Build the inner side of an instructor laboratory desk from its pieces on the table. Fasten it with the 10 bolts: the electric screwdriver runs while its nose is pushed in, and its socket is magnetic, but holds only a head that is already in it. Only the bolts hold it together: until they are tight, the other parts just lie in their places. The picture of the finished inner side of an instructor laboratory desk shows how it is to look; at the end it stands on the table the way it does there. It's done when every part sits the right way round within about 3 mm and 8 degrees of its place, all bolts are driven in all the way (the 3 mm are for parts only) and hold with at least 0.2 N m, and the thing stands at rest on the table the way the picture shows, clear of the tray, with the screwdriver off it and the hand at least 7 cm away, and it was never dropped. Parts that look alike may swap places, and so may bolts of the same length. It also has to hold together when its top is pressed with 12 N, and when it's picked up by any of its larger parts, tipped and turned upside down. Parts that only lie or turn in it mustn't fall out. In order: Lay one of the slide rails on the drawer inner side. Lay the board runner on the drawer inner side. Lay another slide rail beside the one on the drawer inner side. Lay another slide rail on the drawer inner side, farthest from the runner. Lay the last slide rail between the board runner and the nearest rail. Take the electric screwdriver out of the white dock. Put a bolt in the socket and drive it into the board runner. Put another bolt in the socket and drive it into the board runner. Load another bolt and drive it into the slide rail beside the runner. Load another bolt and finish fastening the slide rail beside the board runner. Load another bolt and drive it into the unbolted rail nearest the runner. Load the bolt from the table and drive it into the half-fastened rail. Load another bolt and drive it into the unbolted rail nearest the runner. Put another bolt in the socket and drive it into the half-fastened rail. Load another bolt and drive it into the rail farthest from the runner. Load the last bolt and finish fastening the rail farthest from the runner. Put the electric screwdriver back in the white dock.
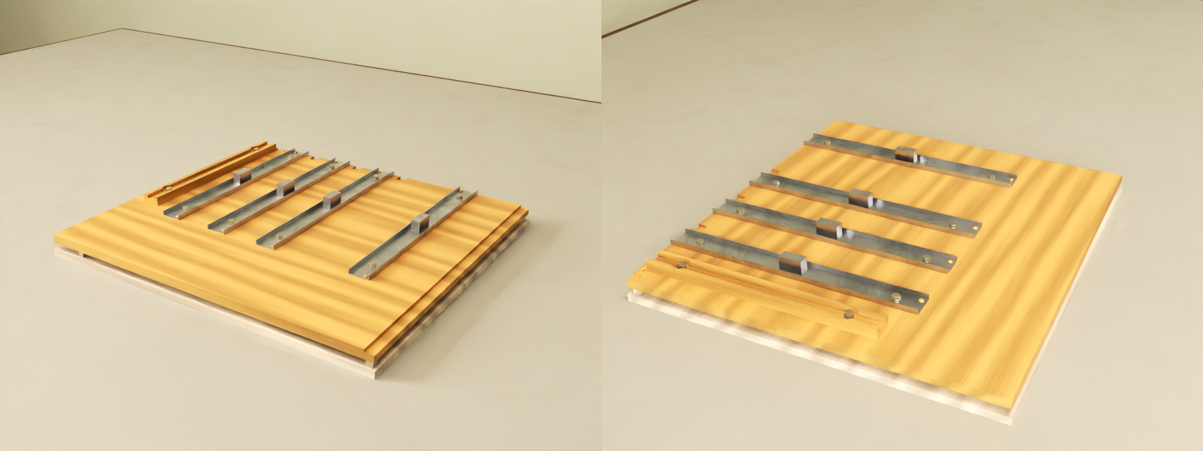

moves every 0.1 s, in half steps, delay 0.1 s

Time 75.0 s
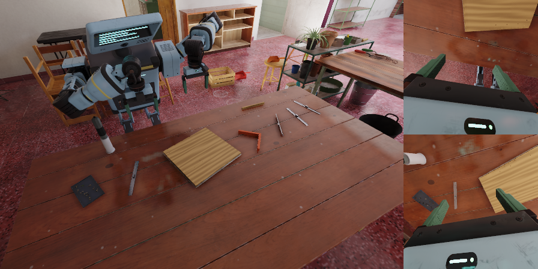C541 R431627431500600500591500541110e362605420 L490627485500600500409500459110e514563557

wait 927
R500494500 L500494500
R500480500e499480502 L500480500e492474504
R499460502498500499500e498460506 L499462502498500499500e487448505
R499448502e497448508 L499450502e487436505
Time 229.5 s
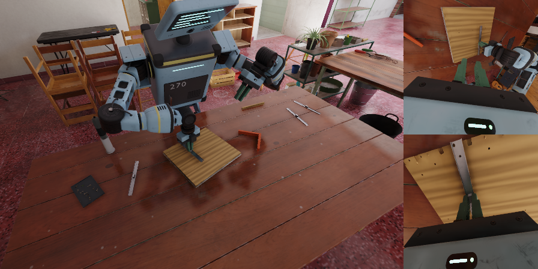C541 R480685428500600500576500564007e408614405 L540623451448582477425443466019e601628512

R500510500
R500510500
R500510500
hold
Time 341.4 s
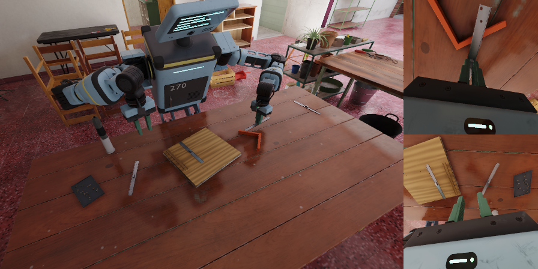C541 R441624396500600500423500437030e370592416 L576676471501600500446501584007e610616542

L404500452500546503500
L404504452500546500500
L404504452500548500500e469528398
L406500453500548500500
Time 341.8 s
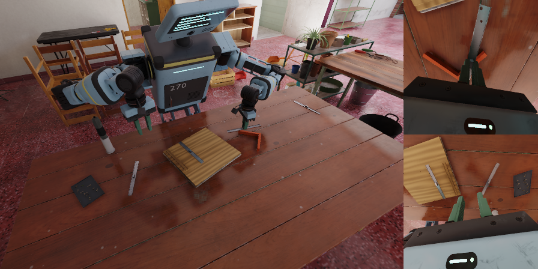C541 R441624396500600500423500437030e370592416 L554676460500600500479500598007e606625521

L403496454500548500500
L401496453499546502500
L404500449499546502500
L406502449500548500500
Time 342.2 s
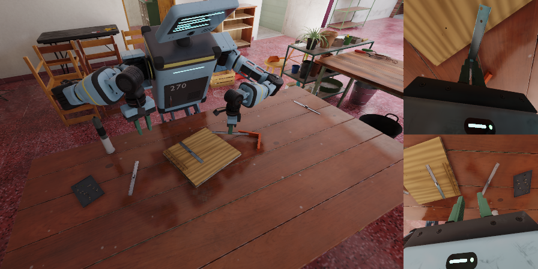C541 R441624396500600500423500437030e370593415 L533676450500600500516500599007e596629499

L405500451500548500500
L404498452499546502500
L403498454499546502500e422488426
L404496455497546500500
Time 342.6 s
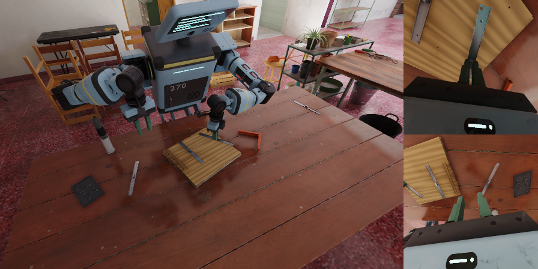C541 R441624396500600500423500437030e370593415 L512676439500600501550500587007e580630480

L414494462497542500500
L429496469499534502500
L450496477500524500500
L470496484500516500500
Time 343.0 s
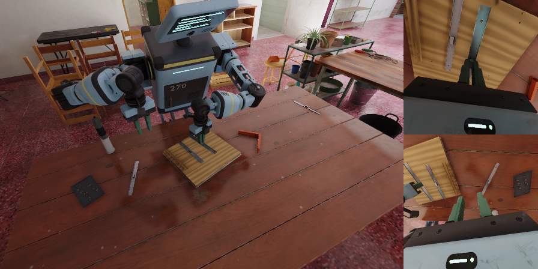C541 R441624396500600500423500437030e370593415 L494675431500600500573500568007e564627468

hold
L498500499
L500500500
hold
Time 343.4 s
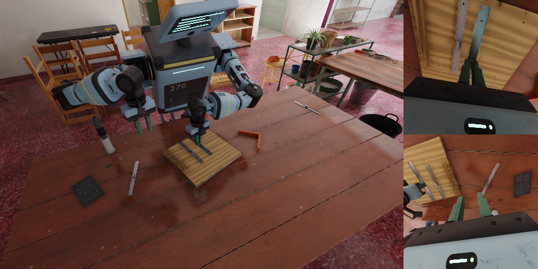C541 R441624396500600500423500437030e370593415 L492675430500600500576500565007e560627466

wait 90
L498506506
L497516515
L497526522
L495534528501500498500
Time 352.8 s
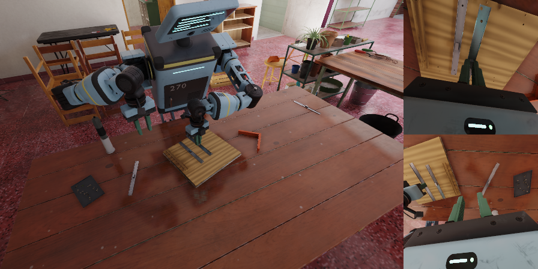C541 R441624396500600500423500437030e370593415 L491676431500600500576500565007e560628466

L494532525
L497526515
L501522506
L502518501
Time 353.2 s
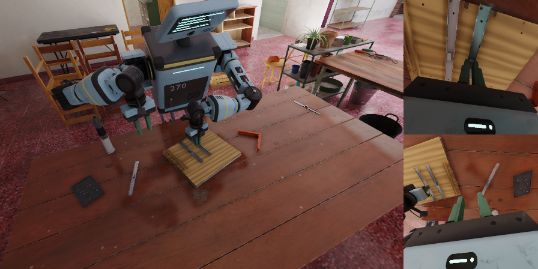C541 R441624396500600500423500437030e370593415 L490683436500600501576499565007e560632468

L500514500
L500510500
L500508500
L500508500
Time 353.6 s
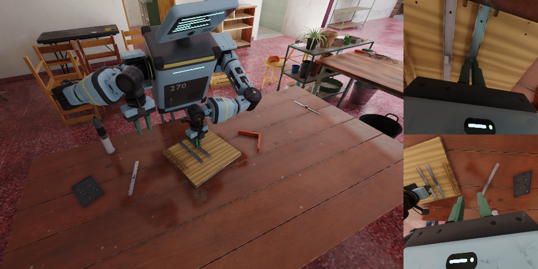C541 R441624396500600500423500437030e370593415 L490686436500600500576499565007e560633469

hold
hold
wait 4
Le493524510
hold
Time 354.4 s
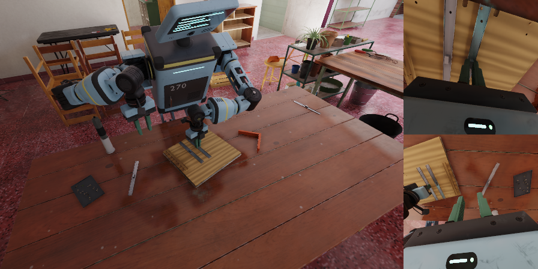C541 R441624396500600500423500437030e370593415 L490687436500600500576500565007e560633469

hold
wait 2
L500504500
L500502500500500500514
L500502500500500500509
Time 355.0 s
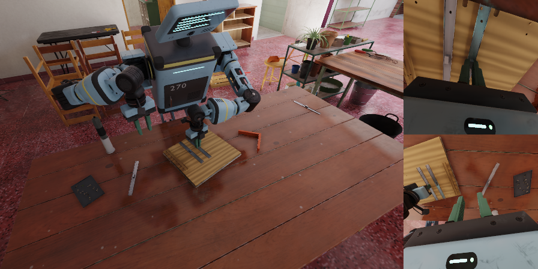C541 R441624396500600500423500437030e370593415 L490687436500600500576500565007e559636470

hold
hold
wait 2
L500496500
L500484500
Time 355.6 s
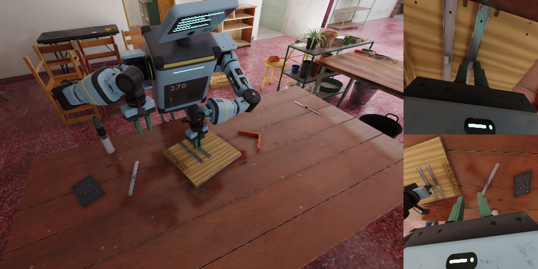C541 R441624396500600500423500437030e370593415 L490687436500600500576500565016e559636470

L502468497500500500505
L511458488
L520454475500500500511
L529456466
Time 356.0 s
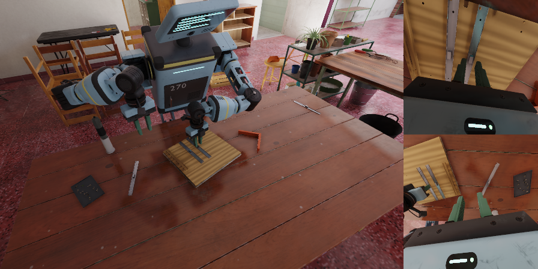C541 R441624396500600500423500437030e370593415 L491681435500600500576500565021e560633469

L530462465
L521472473
L513484485
L506494495
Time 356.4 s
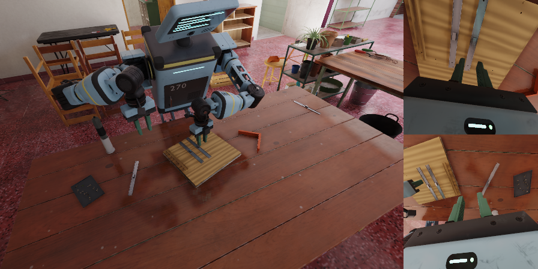C541 R441624396500600500423500437030e370593415 L497672428500600500576500565027e562628467

L501498498500500500505
hold
hold
hold
L500500500498500499505
